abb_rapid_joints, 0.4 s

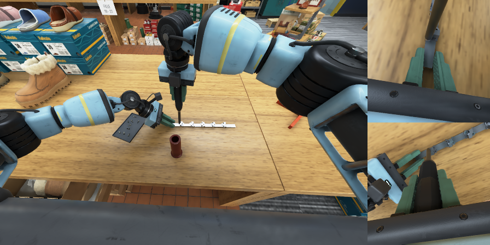R joints 126 0 -88 64 -86 94 74, 563 41 936, -1 0 -100, -17 -98 0, 27. L joints 101 38 -91 85 -62 45 -63, 557 77 777, 2 -74 -67, -100 -2 0, 15. Torso joints 360. Base. Camera 204 4 1253, 60 3 -80, 5 -100 0
T_ROB_R: MoveAbsJ [125.6,0.2,-88.3,64.3,-85.7,94.0,74.2], vmax, fine, tool0;
T_ROB_R: g_MoveTo 27.3;
T_ROB_L: MoveAbsJ [101.0,38.3,-90.6,85.3,-61.7,44.6,-62.7], vmax, fine, tool0;
T_ROB_L: g_MoveTo 15.3;
Set_torso [360.1];
Set_base [0.0,0.0,0.0];

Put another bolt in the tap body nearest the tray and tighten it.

T_ROB_R: MoveAbsJ [128.9,-0.2,-86.3,63.0,-83.6,97.4,73.7], vmax, fine, tool0;
T_ROB_R: g_MoveTo 0.0;
T_ROB_L: MoveAbsJ [100.9,38.3,-90.5,85.2,-61.5,44.9,-63.1], vmax, fine, tool0;
T_ROB_L: g_MoveTo 28.3;
Set_base [0.0,-0.2,0.0];
